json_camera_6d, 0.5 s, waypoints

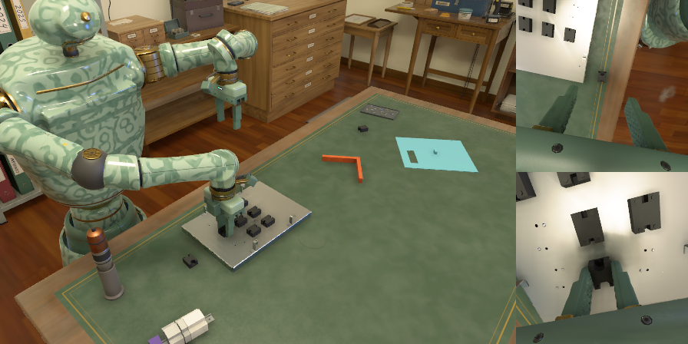R -89 155 1087, 0 83 57, 70 41 -59, 24. L -84 -148 1143, 1 82 57, -70 -40 59, 60. Base. Camera 775, -1 -82 -57
{"right": {"position": [-0.089, 0.155, 1.087], "rotation": [0.718, -0.394, 0.574, 0.697, 0.405, -0.592], "gripper": 0.024}, "left": {"position": [-0.084, -0.148, 1.143], "rotation": [-0.714, 0.400, -0.574, -0.700, -0.402, 0.591], "gripper": 0.060}, "base": [0.000, 0.000, 0.000]}

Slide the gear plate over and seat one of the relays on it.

{"right": {"position": [-0.089, 0.156, 1.087], "rotation": [0.718, -0.393, 0.574, 0.696, 0.406, -0.592], "gripper": 0.036}, "left": {"position": [-0.082, -0.141, 1.151], "rotation": [-0.714, 0.401, -0.575, -0.701, -0.402, 0.589], "gripper": 0.060}, "base": [0.000, 0.000, 0.000]}
